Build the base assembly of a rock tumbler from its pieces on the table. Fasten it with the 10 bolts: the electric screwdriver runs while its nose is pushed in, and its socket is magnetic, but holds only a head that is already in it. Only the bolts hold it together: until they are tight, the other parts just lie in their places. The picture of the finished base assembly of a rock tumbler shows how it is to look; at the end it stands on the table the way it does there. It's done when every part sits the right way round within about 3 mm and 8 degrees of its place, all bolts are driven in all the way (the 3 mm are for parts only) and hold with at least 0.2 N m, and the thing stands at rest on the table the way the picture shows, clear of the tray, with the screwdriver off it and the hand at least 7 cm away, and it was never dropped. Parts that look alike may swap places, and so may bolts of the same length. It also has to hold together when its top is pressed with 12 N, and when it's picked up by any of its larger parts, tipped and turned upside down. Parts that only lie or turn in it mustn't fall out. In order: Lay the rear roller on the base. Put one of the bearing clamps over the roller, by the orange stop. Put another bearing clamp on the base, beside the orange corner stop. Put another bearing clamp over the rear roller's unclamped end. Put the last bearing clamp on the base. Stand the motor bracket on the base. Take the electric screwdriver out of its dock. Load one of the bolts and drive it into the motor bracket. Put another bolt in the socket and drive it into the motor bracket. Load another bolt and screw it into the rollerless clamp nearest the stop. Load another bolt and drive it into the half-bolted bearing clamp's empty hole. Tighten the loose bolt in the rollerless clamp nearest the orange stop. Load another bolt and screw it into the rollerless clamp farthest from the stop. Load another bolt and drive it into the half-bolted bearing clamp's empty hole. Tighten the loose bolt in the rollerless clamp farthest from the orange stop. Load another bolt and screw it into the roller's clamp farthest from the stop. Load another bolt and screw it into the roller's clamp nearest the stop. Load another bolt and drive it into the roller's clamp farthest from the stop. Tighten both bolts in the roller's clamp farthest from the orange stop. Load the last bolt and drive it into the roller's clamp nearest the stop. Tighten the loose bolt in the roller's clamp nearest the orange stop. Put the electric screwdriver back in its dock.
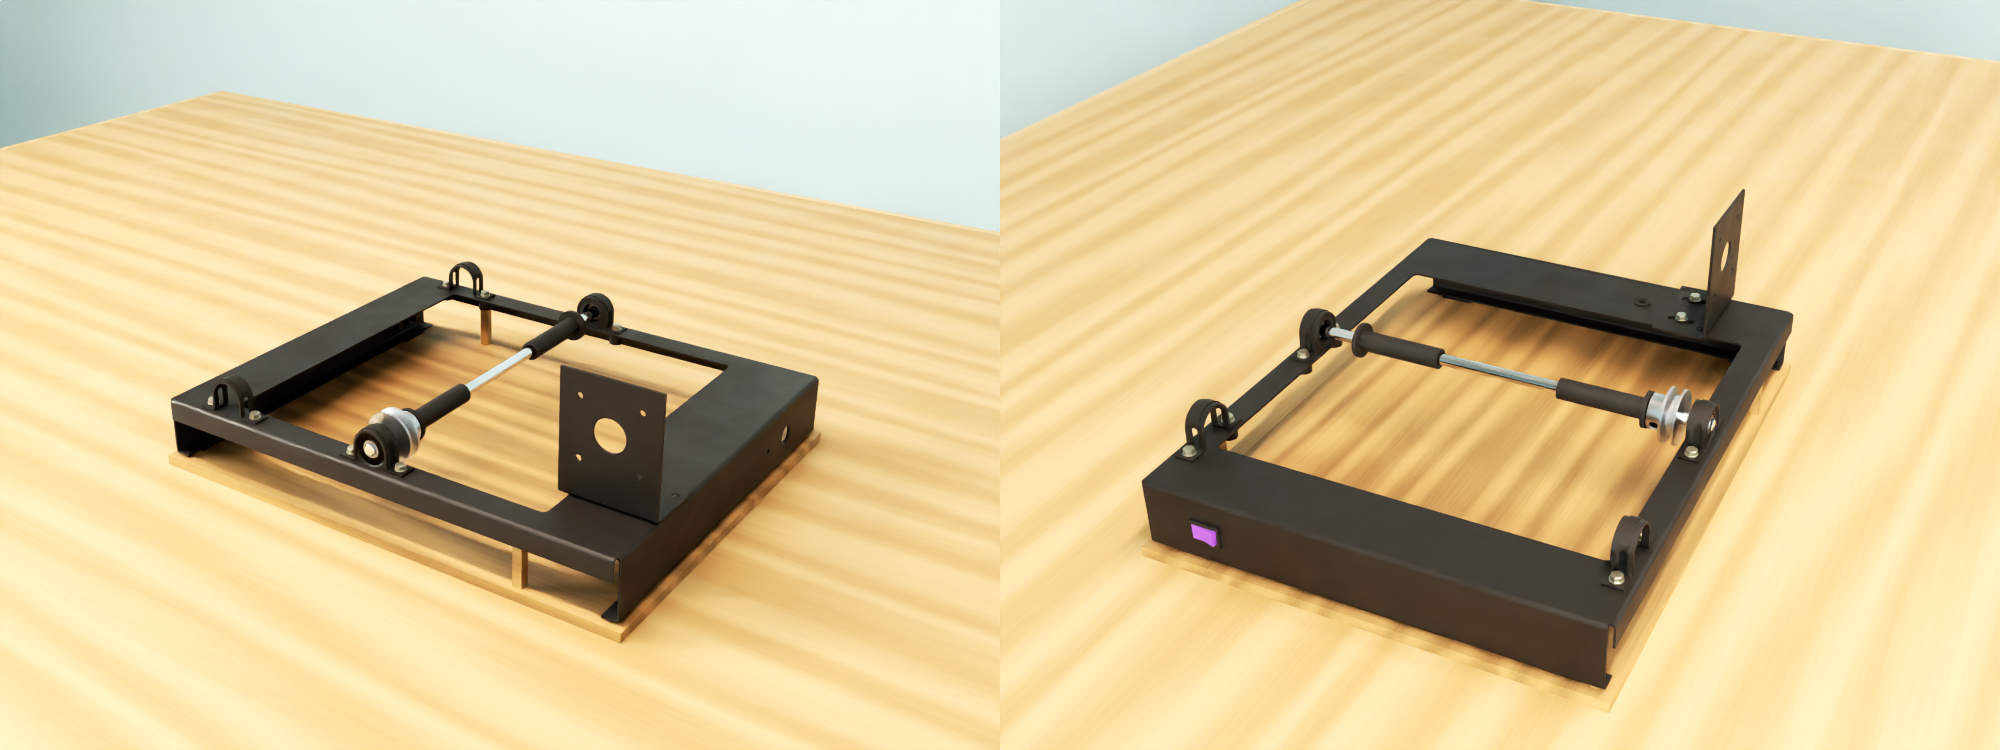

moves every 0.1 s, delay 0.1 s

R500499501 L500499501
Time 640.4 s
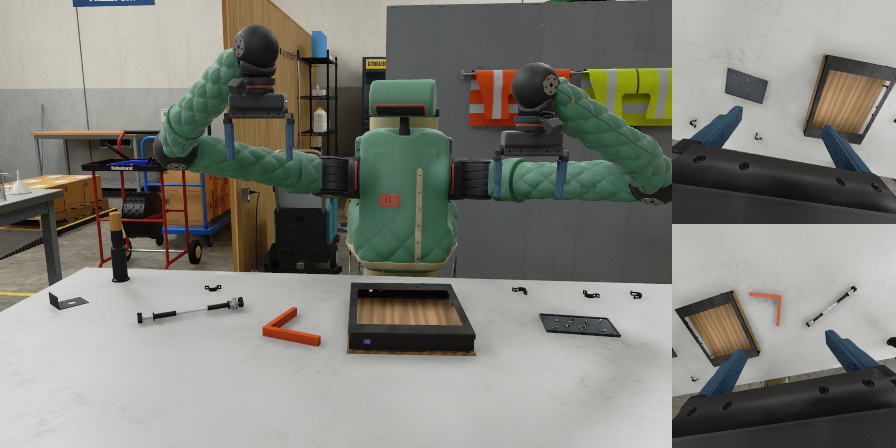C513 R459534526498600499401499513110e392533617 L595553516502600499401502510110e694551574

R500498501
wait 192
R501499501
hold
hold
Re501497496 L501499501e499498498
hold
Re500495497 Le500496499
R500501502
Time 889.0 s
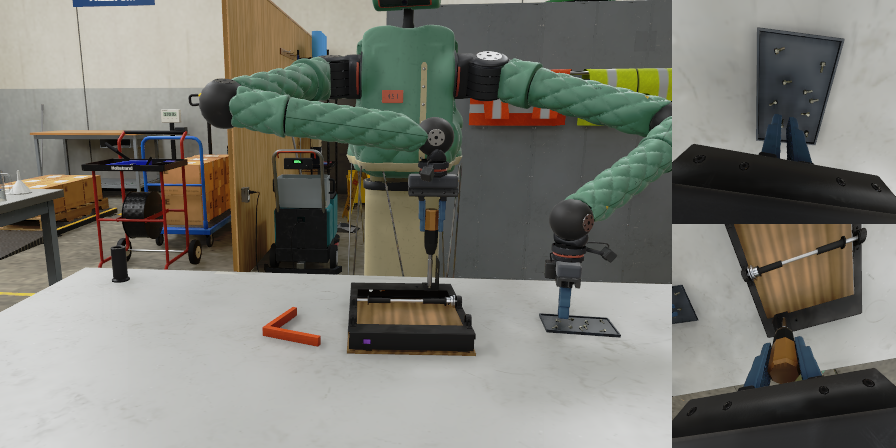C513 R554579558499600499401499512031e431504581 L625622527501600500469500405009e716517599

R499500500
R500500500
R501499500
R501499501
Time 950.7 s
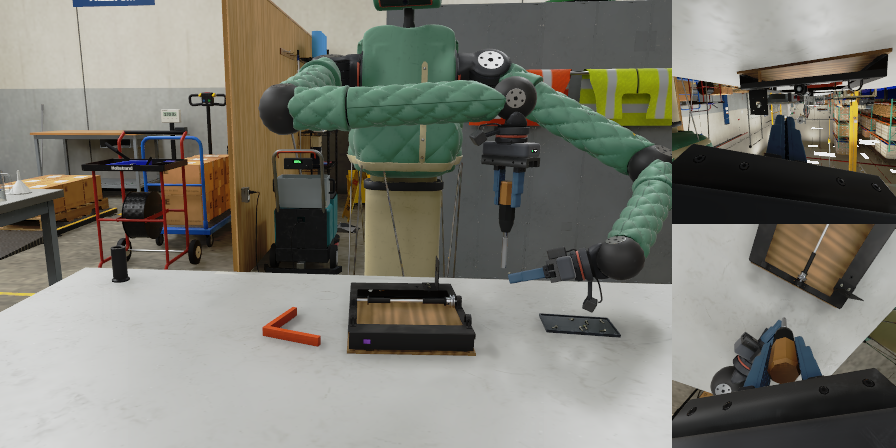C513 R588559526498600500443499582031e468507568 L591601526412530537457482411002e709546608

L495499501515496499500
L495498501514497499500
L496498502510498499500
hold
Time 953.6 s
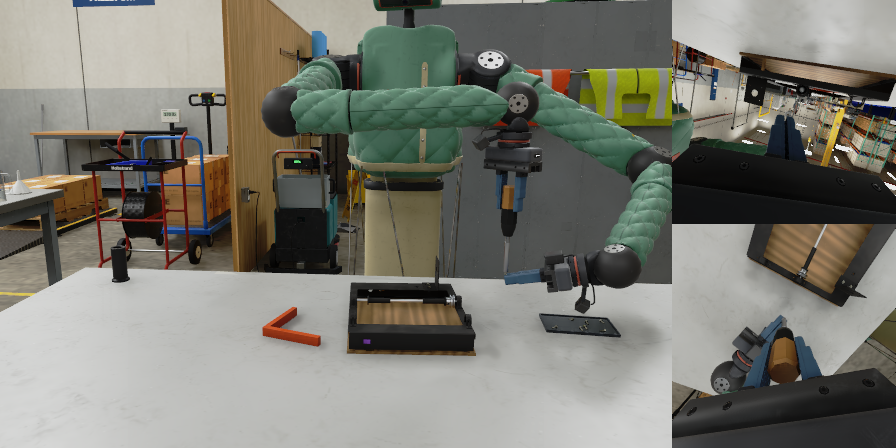C513 R590562527498600500443499582031e469509568 L589601527410524538462501408002e708546606

hold
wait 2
R500498501
R500499502
R500499502
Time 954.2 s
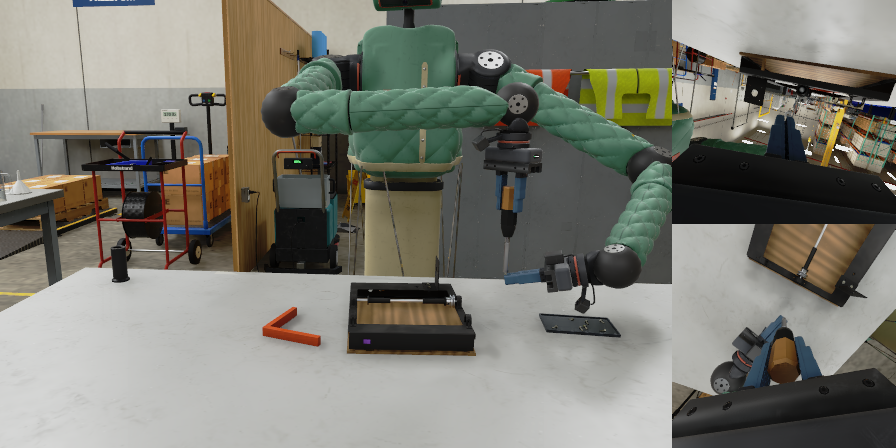C513 R590562527498600500443499582031e469509568 L589601527410524538462501408002e708546606

R501499501
R501499501
R500500503
R498500503 L499497501
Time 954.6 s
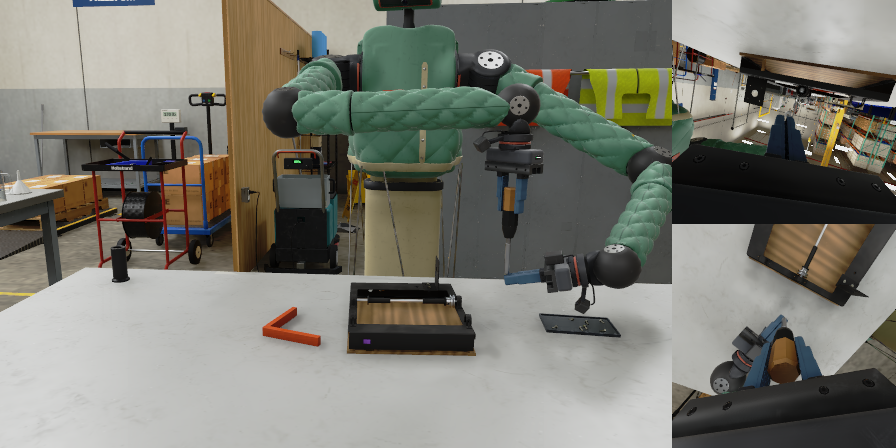C513 R591562527498600500443499582031e470509568 L589601527411524538461501408002e708546606

R496499503
R496499501
R497500500
R499499499
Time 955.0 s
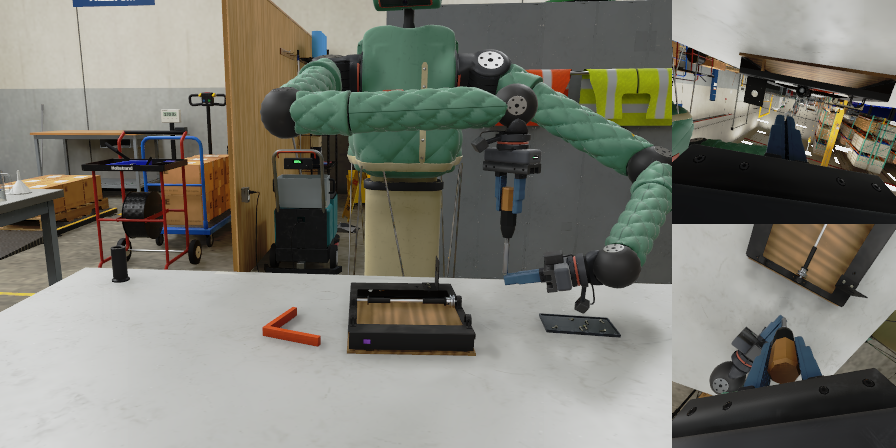C513 R590562527499600500443499582031e468509568 L589601527411524538462501408002e708546606

R500499499
R501499500
R501499502
hold
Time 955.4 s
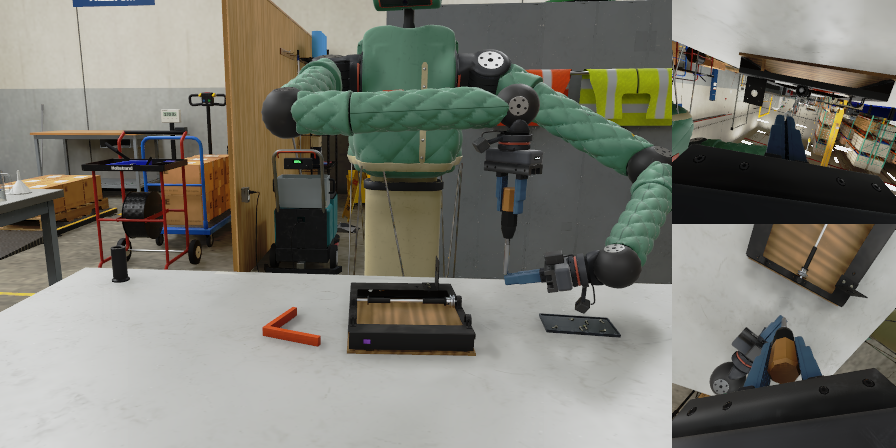C513 R590562527498600501443498582031e469509568 L589601527410524537462501408002e708546606

R500499503
R499499503
R498499503
R497499501
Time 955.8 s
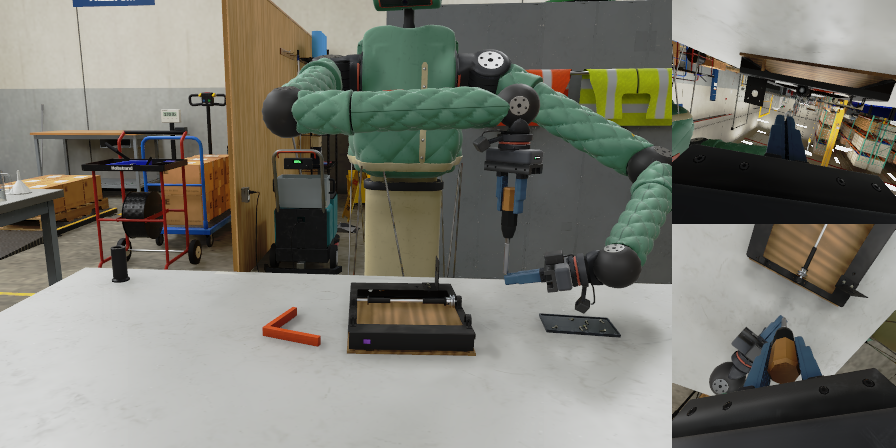C513 R590562528498600500443499582031e469509568 L589601527411524538461501408002e708546606

hold
R499499500
R500499500
hold
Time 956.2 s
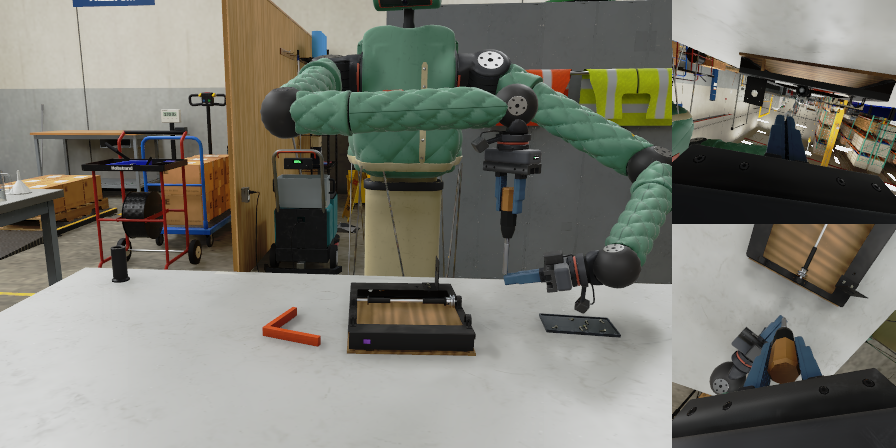C513 R590562527498600500443499582031e469509568 L589601527411524538462501408002e708546606

R501498501
R500498502
R499499502
hold
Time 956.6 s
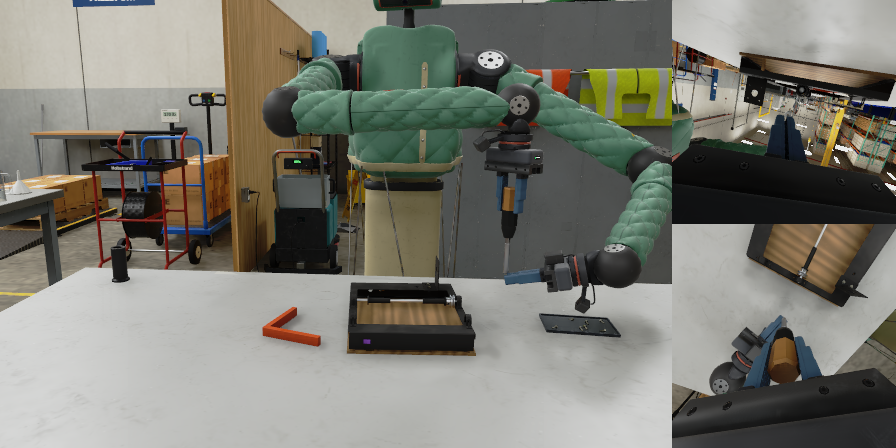C513 R590562527498600500443499582031e469509568 L589601527410524538462501408002e708546606

hold
hold
hold
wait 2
R499499502500494499500
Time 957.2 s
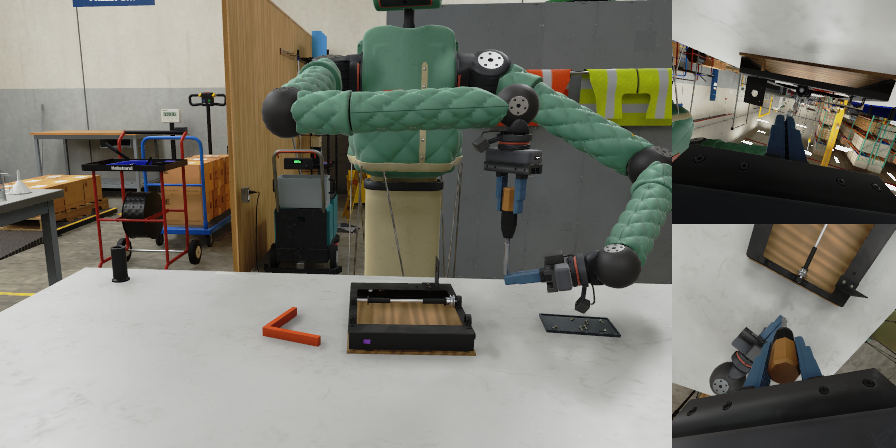C513 R590562527498600500443499582031e469509568 L589601527411524538462501408002e708546606

R499498502500487499500
R499498502500477500500
R499499501500468500500
R499499501500463500500
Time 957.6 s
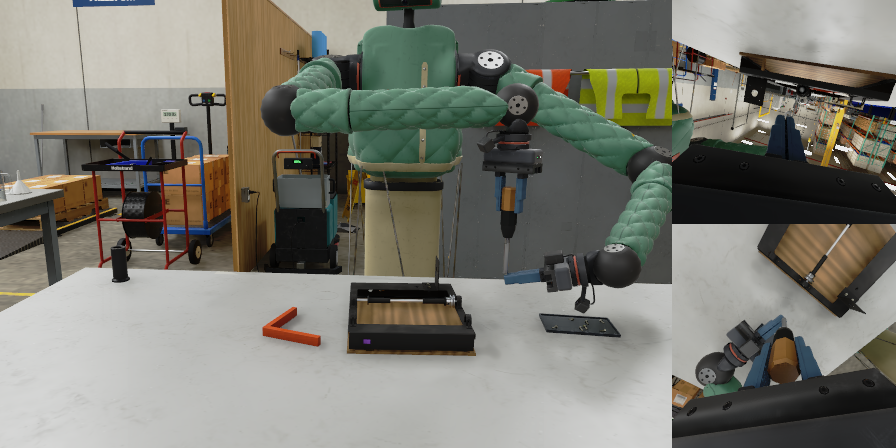C513 R590562528498600499420499560031e469507568 L589601527410524538462501408001e708546606

R499498501500463500500
R500498502500463500500
R500498502500462500500
R499498502500462500500
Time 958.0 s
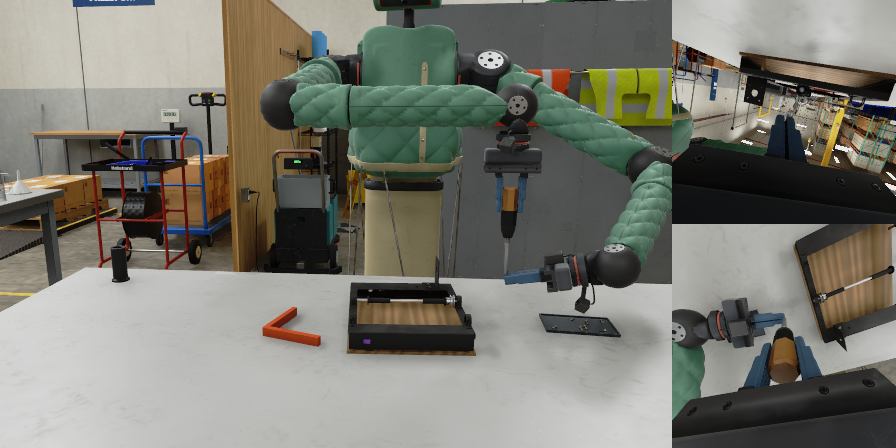C513 R589562528499600498400499509031e468504567 L589601527410524538462501408002e708546606

R499499501500462500500
R499498501501463500500
R500497502501462501500
R500498502500462501500
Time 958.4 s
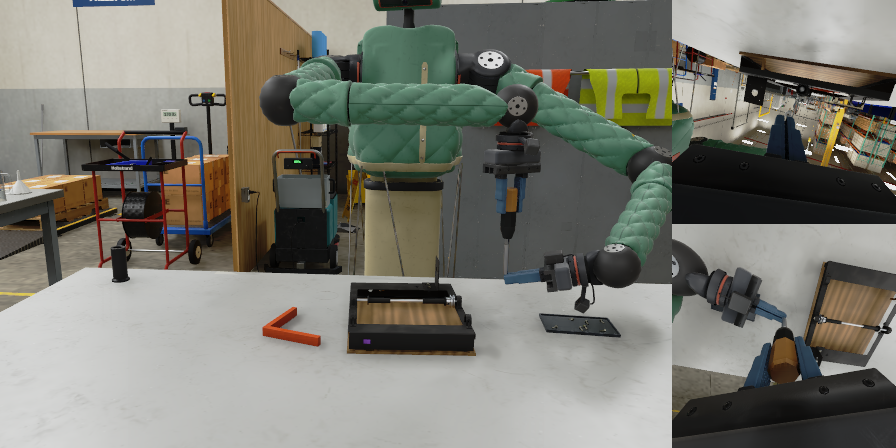C513 R589562528499600498411498455031e469501567 L589601527410524538461501408001e708546606

R499498502500473500500
hold
hold
hold
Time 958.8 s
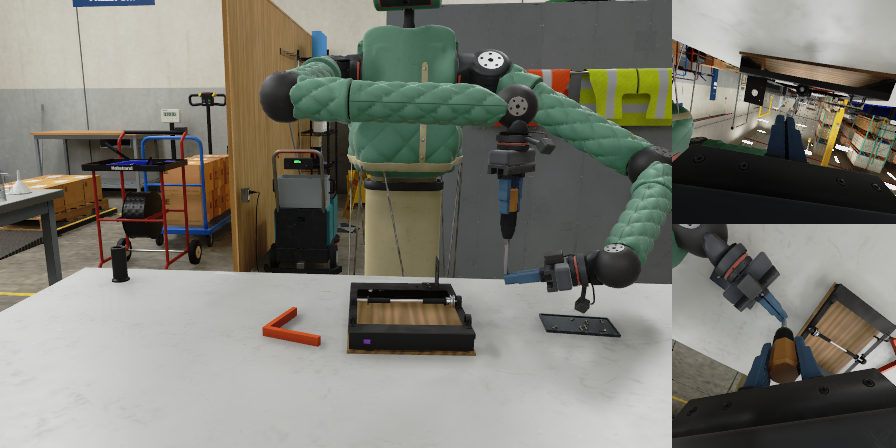C513 R589563528500600497424498435031e468500567 L589601527410524538462501408002e708546606

Re508487497
L500499501500500500518
hold
hold
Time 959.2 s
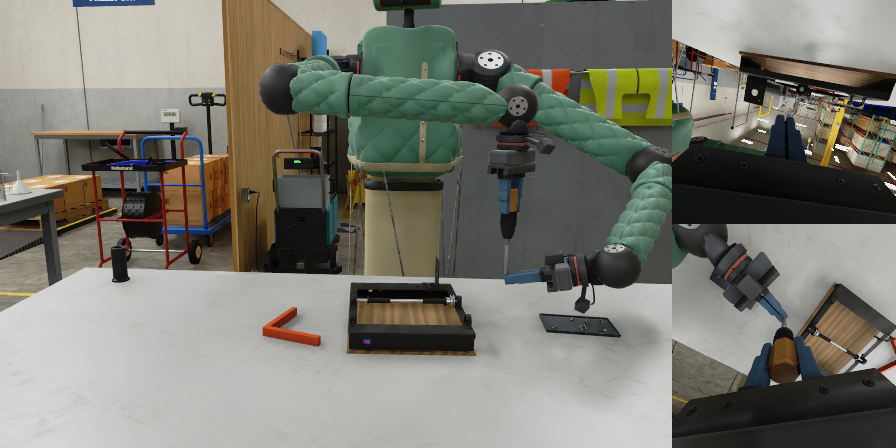C513 R589563528500600497424498435031e468496566 L589601527410523538462501408010e708546606

hold
hold
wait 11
R499497501
R498489501 L507496498
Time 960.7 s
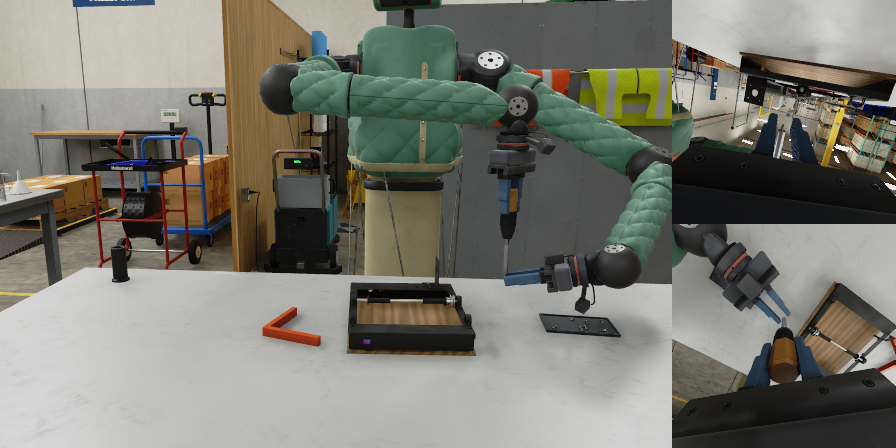C513 R589563528500600498424498435031e469496566 L589601527410524538461501408020e708546606

R495480500 L518493495500500499503
R483480496500504500500 L527491495493501494500
R468487492500509500500 L530492498484503488493
R455492488500512500500 L534496500477506483500e516471500
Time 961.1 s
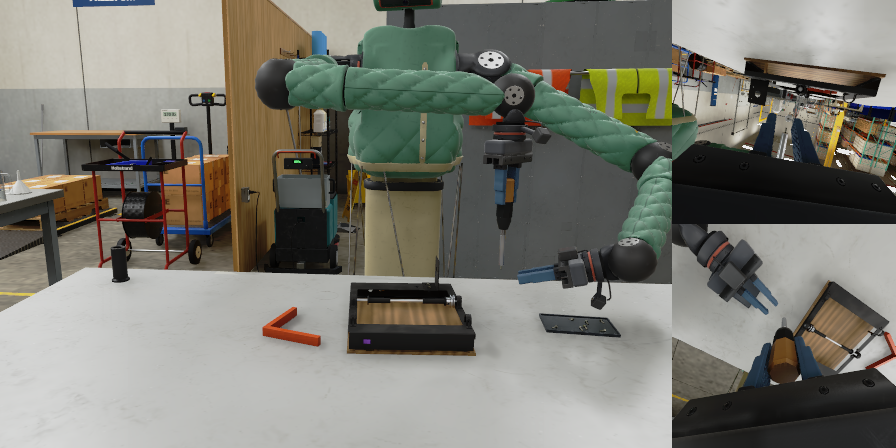C513 R582556526499600498420498440031e462493567 L600598524414535536460494409023e713540608

R450495486501512500500 L535502501474509480487
R448497484501513500500 L538506502473512478500
R450499484501513500500 L537510503474514478500
R452499484500513500500 L533512502477514479500
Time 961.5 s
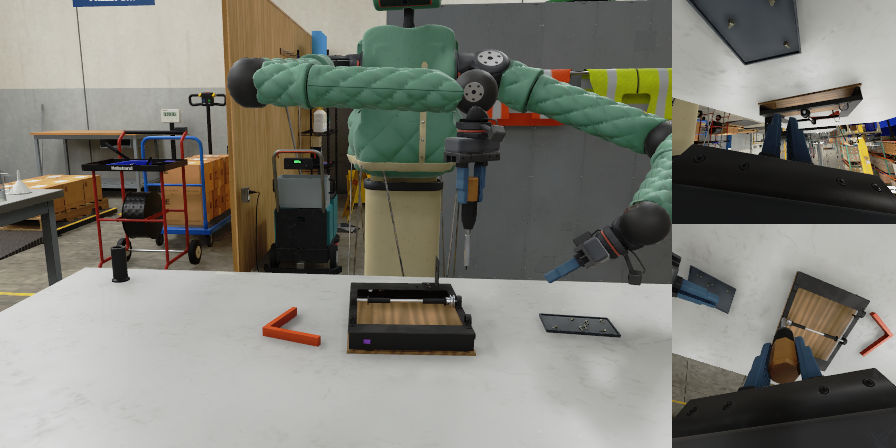C513 R561556520499600499410499456031e446492573 L616601524434570527441475423009e721527611

R452498483500513500500 L527515501480514480500
R451498483500513500500 L522518501483514481500
R450498483500513500500 L519520501485514481500e496495491
R450498483500513501500 L517522501487514481500
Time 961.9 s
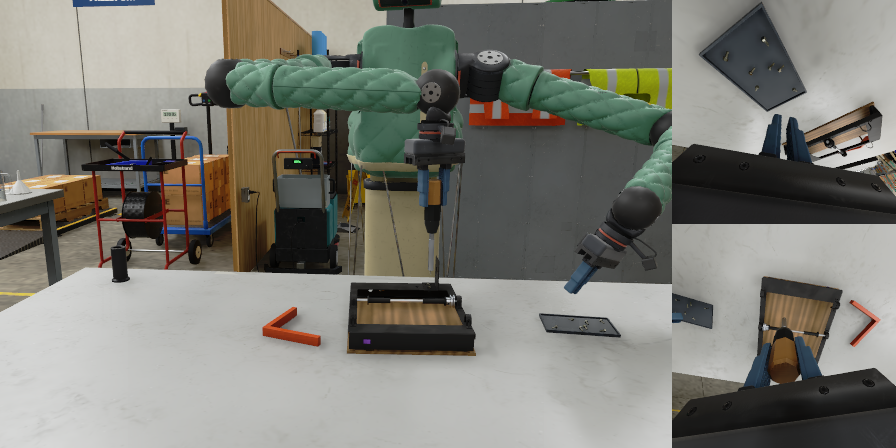C513 R540556512499600500403499475031e432493579 L627609523462591516420476445009e724522611

R451498483501512501500 L515521499488513482500
R454500484501512500500 L516522500489514482500
R459503487500512500500 L517521499490514481500
R466507490500510500500 L515518500492512483500
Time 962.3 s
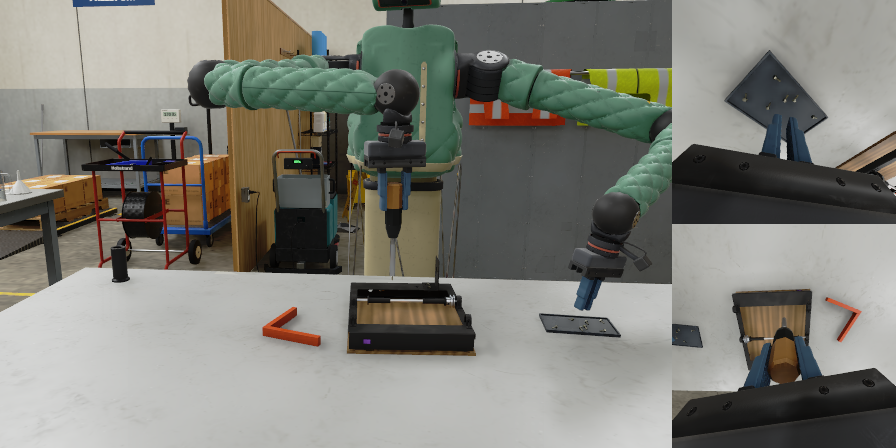C513 R521557505499600501400499492031e423493584 L634618522489599505407491465009e722522609

R473511493500508500500 L510513501494510487500
R479514495500507500500 L505507501496506493500
R482516496500507501500 L502502501
R483519497500507501500
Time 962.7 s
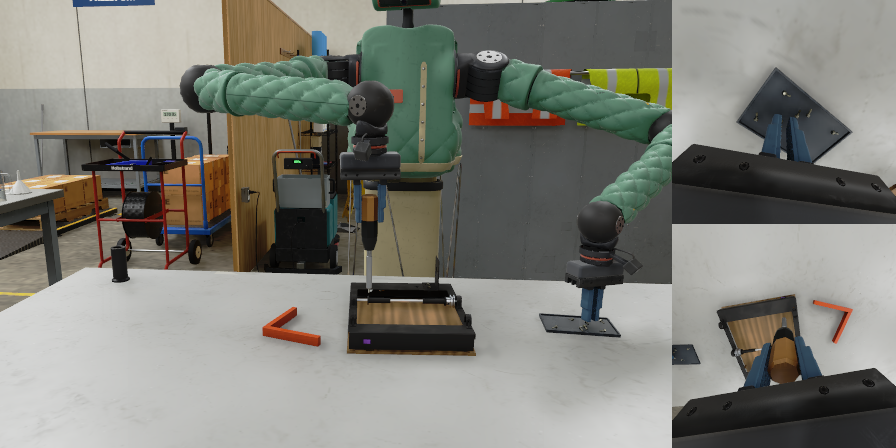C513 R512564502499600501400499503031e419496587 L637622521501600499403501475009e721523608

R484519497500507500500
R485517497500506500500
R489512498500504500500
R494507500
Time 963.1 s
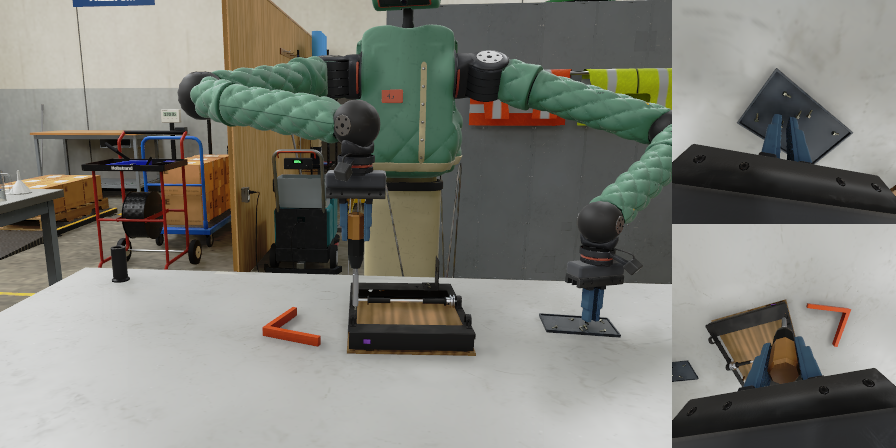C513 R506572501498600502401498512031e417500589 L637622521501600499403501475009e721523608

R498500501500501500500
hold
hold
hold
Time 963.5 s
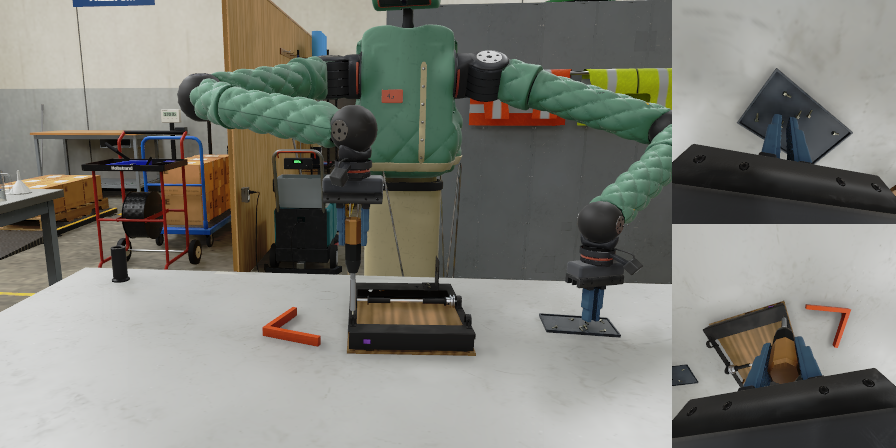C513 R506573501498600502401498513031e417500589 L637622521501600499403501475009e721523608

R499498501
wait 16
R499500501
R500506500
R500510499
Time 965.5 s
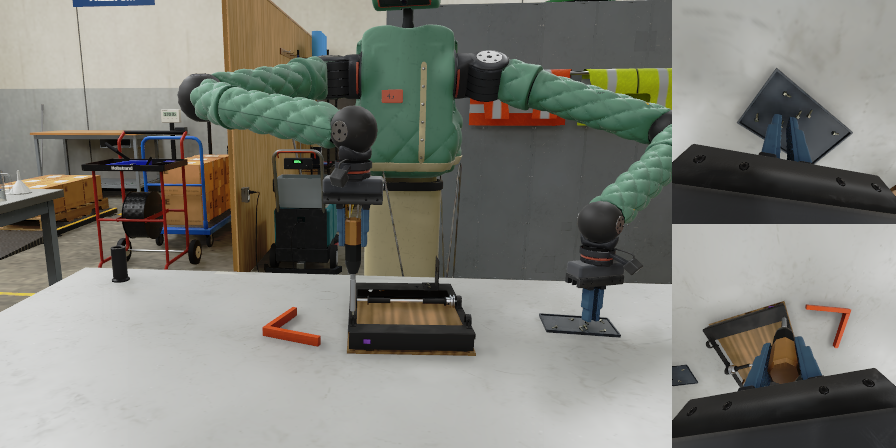C513 R506575500498600502401498513031e417501589 L637622521501600499403501475009e721523608

R500510500
R499506501
R499502502
hold
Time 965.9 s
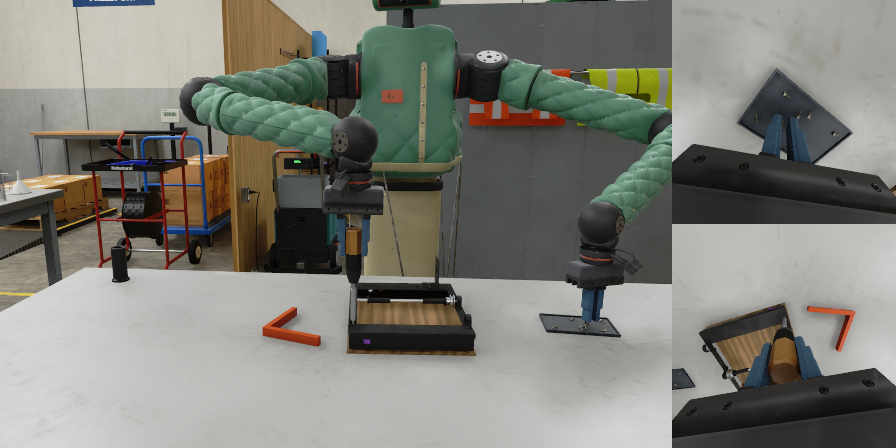C513 R506578500498600502401498513031e418503589 L637622521501600499403501475009e721523608

hold
hold
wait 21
R500500501
R500501502
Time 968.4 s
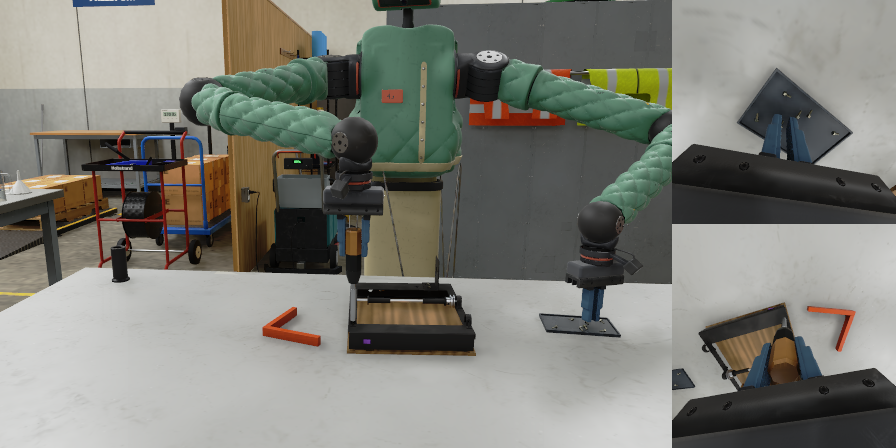C513 R506578500498600502401498513031e418503589 L637622521501600499403501475009e721523608

R500501502
R500500502
R499500503
hold
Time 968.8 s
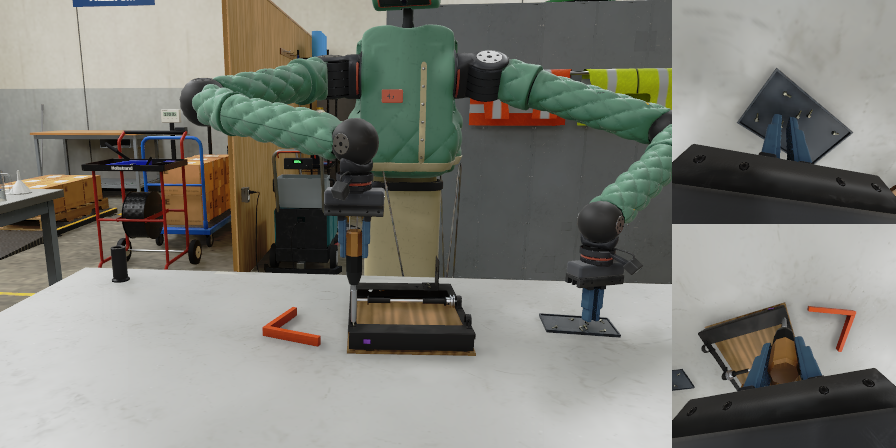C513 R506578500498600502401498513031e418503589 L637622521501600499403501475009e721523608

R497500502
hold
R498499500
hold
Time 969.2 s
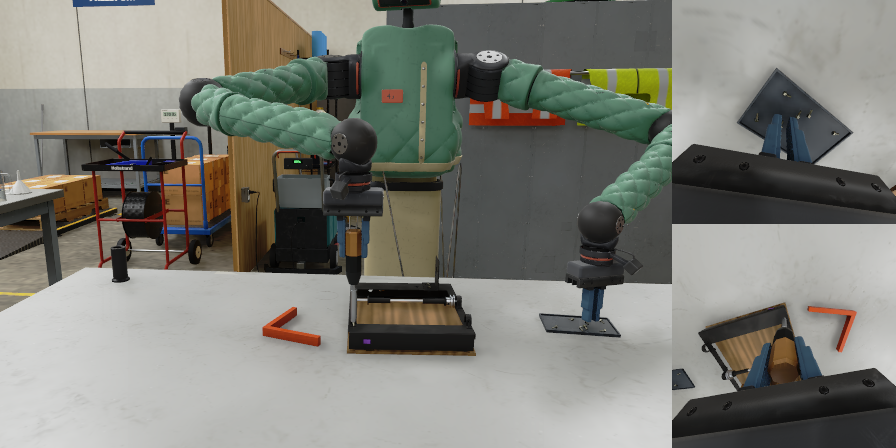C513 R506578501499600501401499513031e418503589 L637622521501600499403501475009e721523608

R499499500
hold
R500499501
R501499502
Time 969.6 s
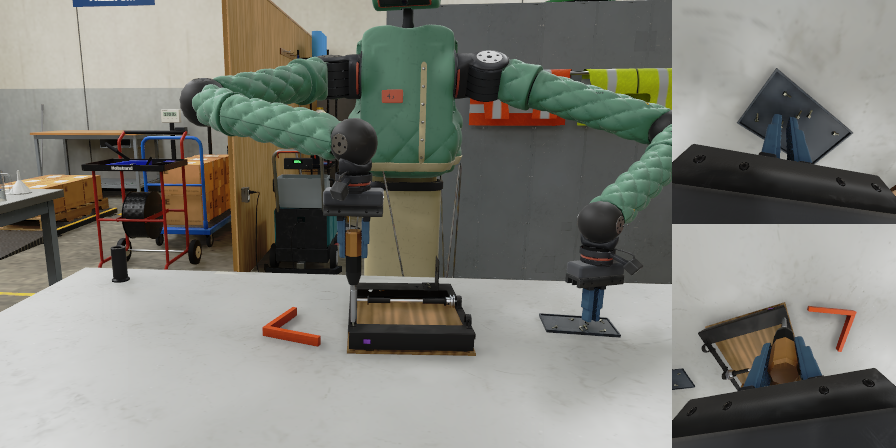C513 R506578500499600502401498513031e418503589 L637622521501600499403501475009e721523608

hold
R499499503
hold
R498499503
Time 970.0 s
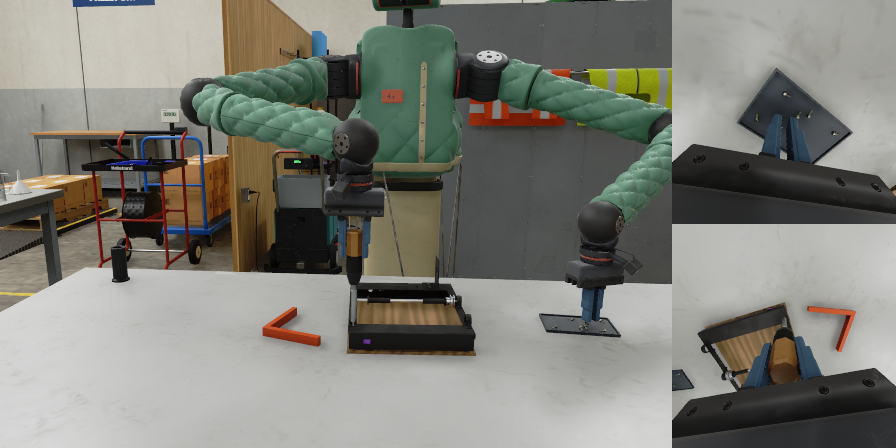C513 R506578501498600501401498513031e418503589 L637622521501600499403501475009e721523608

R498499502
hold
R498498500
R499497500
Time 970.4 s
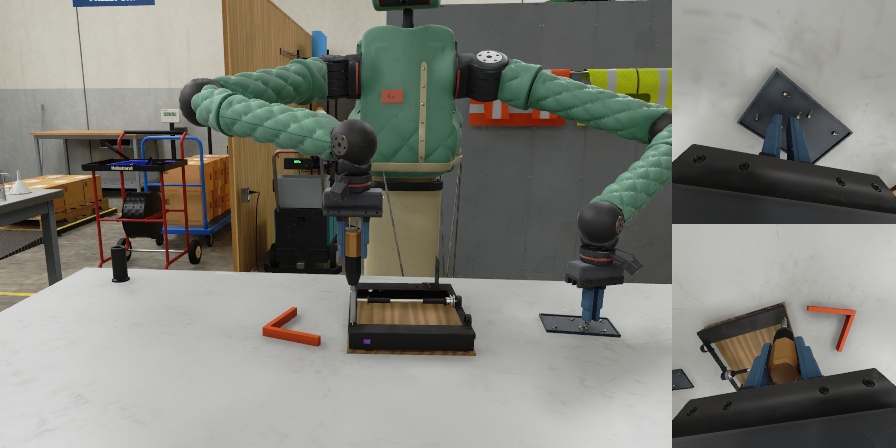C513 R506579501498600502401498513031e418503589 L637622521501600499403501475009e721523608

R500498501
hold
R500499501
hold
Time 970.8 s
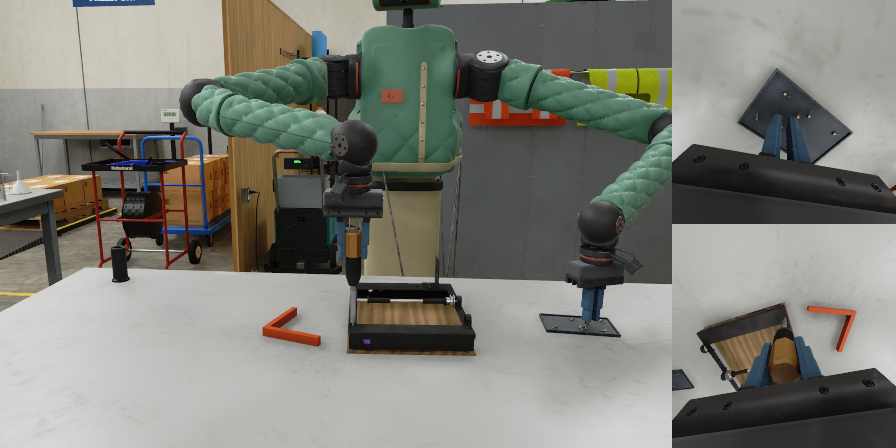C513 R506579501498600502401498513031e418503589 L637622521501600499403501475009e721523608

hold
hold
Re506520500
hold
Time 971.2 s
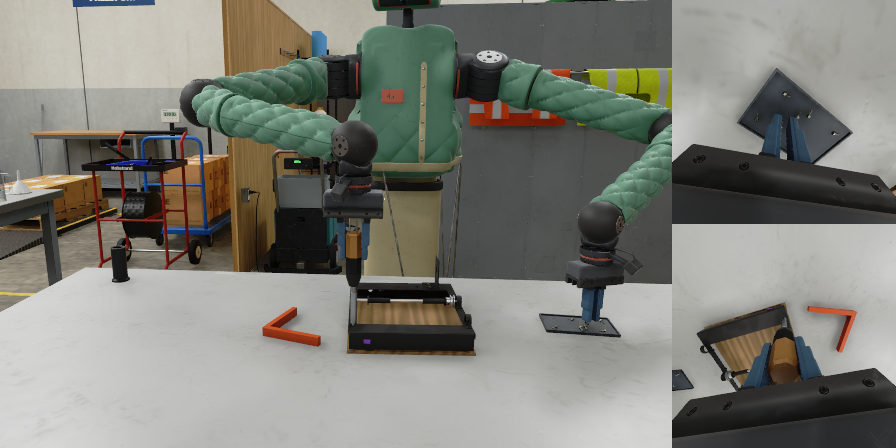C513 R506579500498600502401498513031e418506589 L637622521501600499403501475009e721523608

R499500502
R499498501
R499500502
R499500501
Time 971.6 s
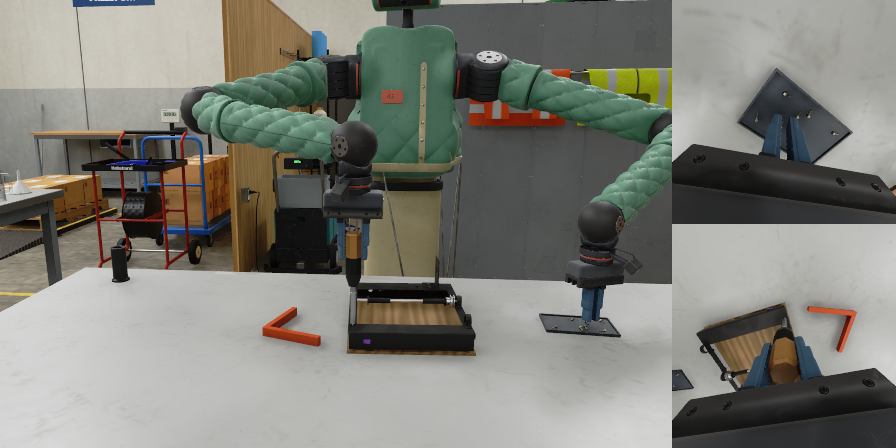C513 R506580501498600502401498513031e418508590 L637622521501600499403501475009e721523608

hold
R500500501
hold
hold
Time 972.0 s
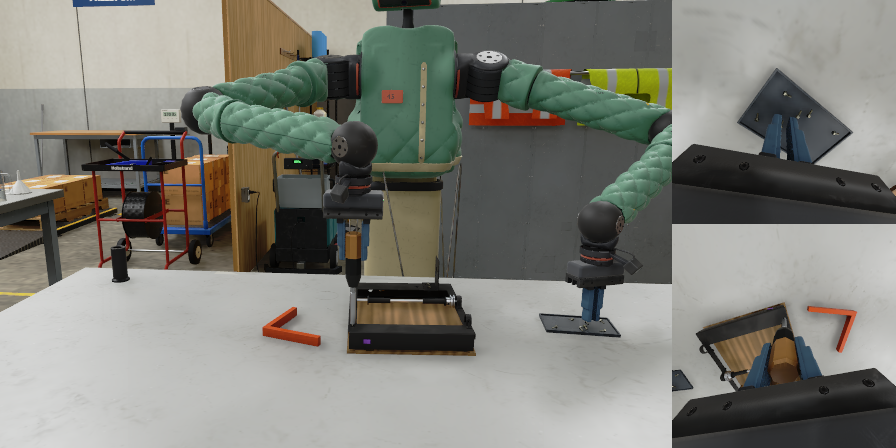C513 R506580501498600502401498513031e418508590 L637622521501600499403501475009e721523608

hold
hold
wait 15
R499501501
R499503501
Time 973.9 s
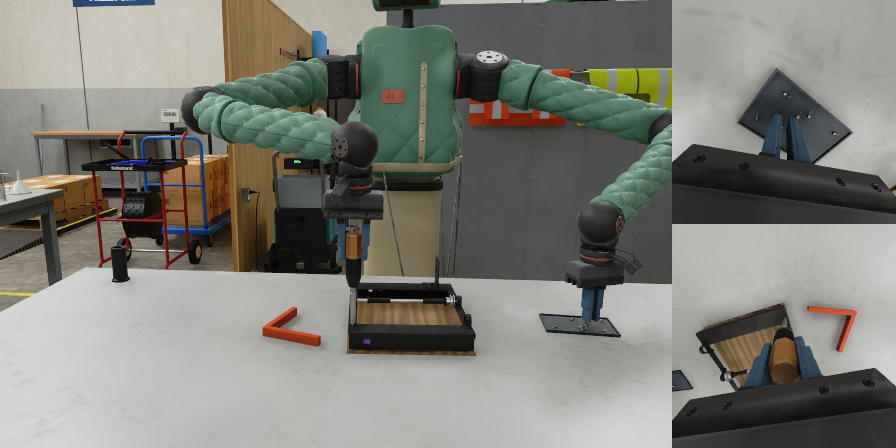C513 R506580501498600502401498513031e418508590 L637622521501600499403501475009e721523608

hold
hold
hold
R499502501
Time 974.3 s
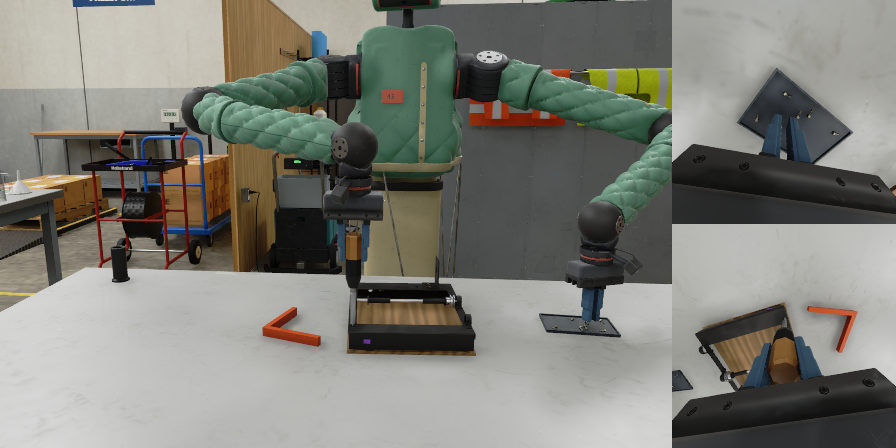C513 R506580501498600502401498513031e418508590 L637622521501600499403501475009e721523608

hold
R500502502
hold
R499502501
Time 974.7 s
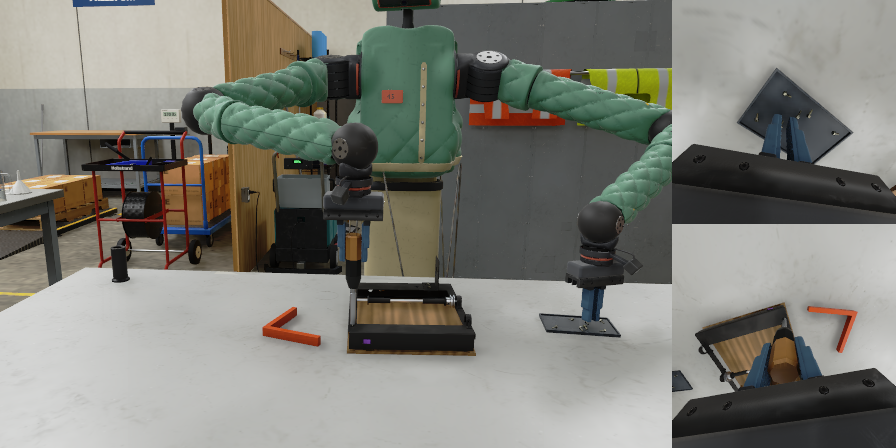C513 R506580501498600502401498513031e418508590 L637622521501600499403501475009e721523608

R499502501
hold
hold
hold
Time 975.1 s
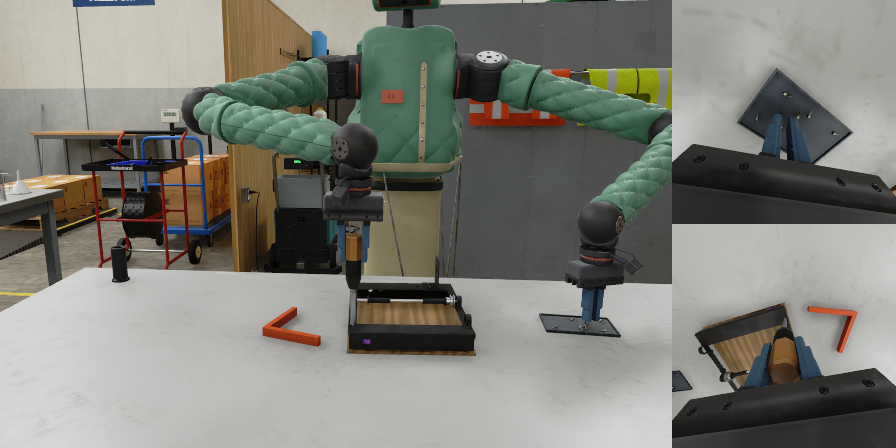C513 R506581501498600502401498513031e418509590 L637622521501600499403501475009e721523608

hold
hold
hold
Re506512499
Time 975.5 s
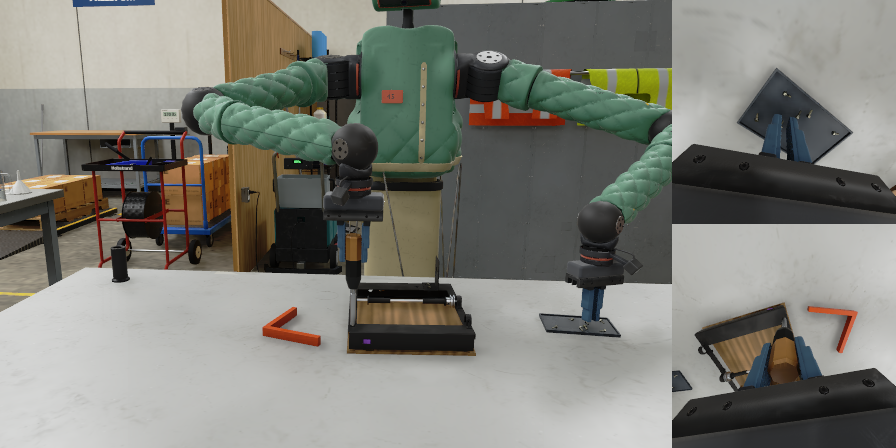C513 R506581501498600502401498513031e418509590 L637622521501600499403501475009e721523608

R499499501
R500496501
R500491501
R500487501
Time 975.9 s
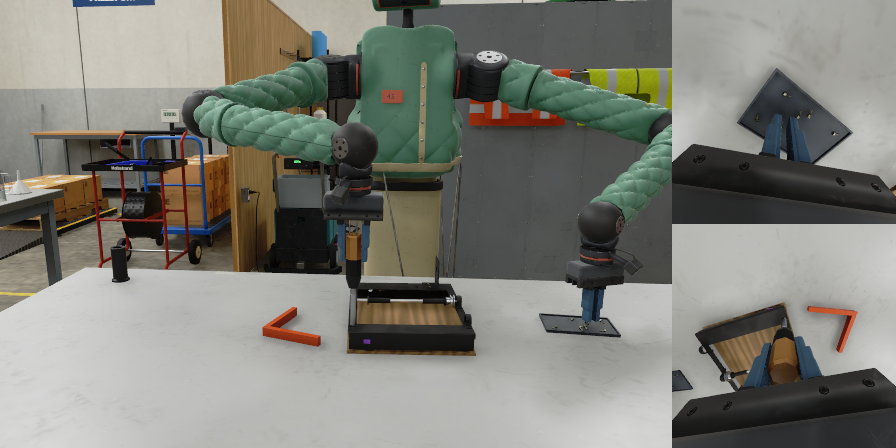C513 R506580500498600502401498513031e419510590 L637622521501600499403501475009e721523608

R500481501
R499479502
R499479501
R499483500
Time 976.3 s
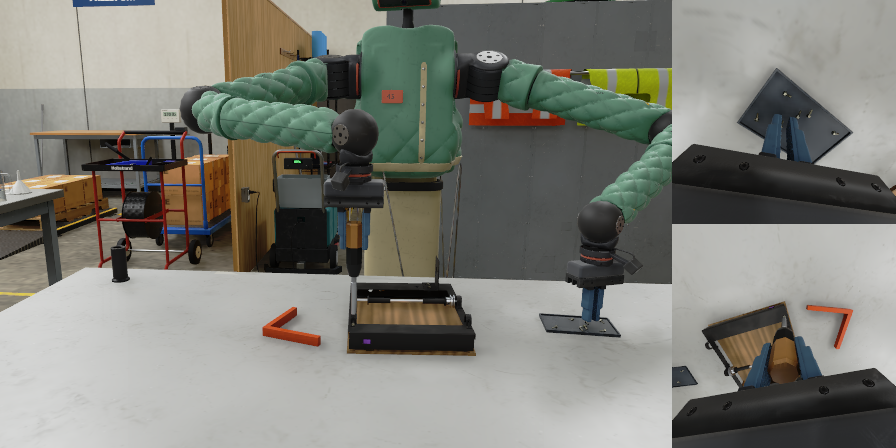C513 R506572500498600502401498513031e417507590 L637622521501600499403501475009e721523608

R499490500
R499495501
hold
hold
hold
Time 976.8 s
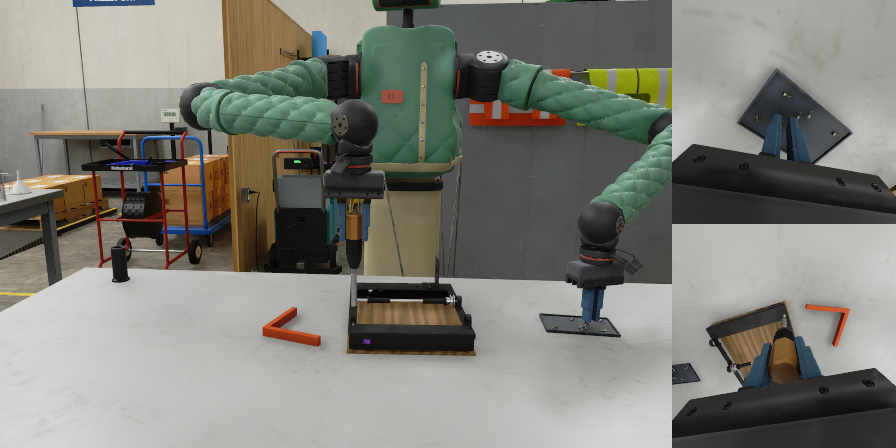C513 R506570500498600502401498513031e417506590 L637622521501600499403501475009e721523608

hold
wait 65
L500501501
L500503501
L500503501500499499500
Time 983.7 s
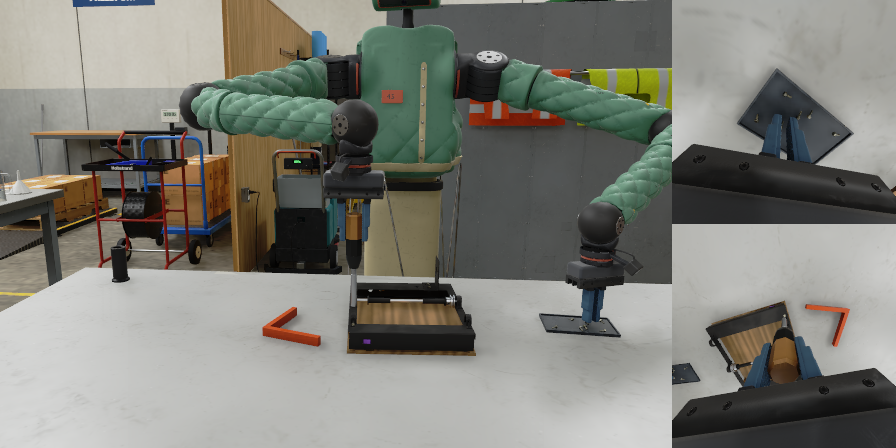C513 R506570500498600502401498513031e417506590 L637623521501600499403501475009e721523608

L500502501
L499502501500500500500
L499502502
L499501501
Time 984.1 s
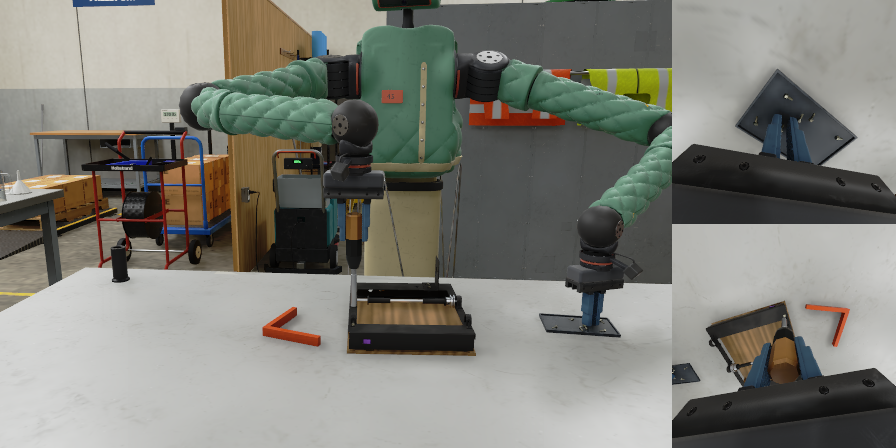C513 R506570500498600502401498513031e417506590 L637625521501600500403501474009e720524608

L500501501
hold
hold
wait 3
L499499501500500500491
